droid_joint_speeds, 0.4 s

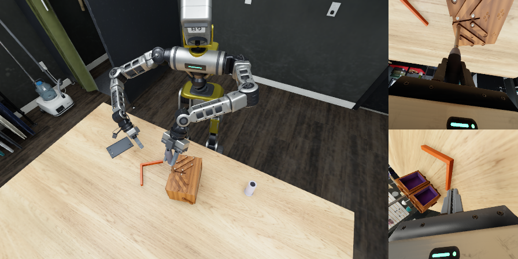R joints 37 65 -56 98 -83 45 51, 465 -246 89, 33 57 -75, -47 -59 -66, 2. L joints 101 16 -102 78 -102 58 -133, 605 6 270, 52 -20 -83, 36 93 0, 29. Torso joints 427. Base. Camera 969 240 1000, -60 -18 -78, -25 97 -3

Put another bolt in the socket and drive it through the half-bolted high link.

[-0.25, -0.28, 0.25, -0.11, 0.34, -0.31, -1.68, 1.00, -0.01, 0.00, 0.00, 0.00, 0.00, -0.01, 0.00, 0.82, 0.000, 0.000, 0.000, 0.000]
